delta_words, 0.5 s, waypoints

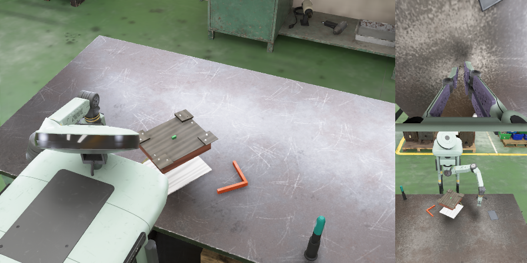R -452 1396 1402, 0 100 0, 66 0 75, 12. Base. Camera 1448, -1 69 73, 100 1 0

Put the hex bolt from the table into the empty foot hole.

R left 6 down 12 ccw 3 B500500500
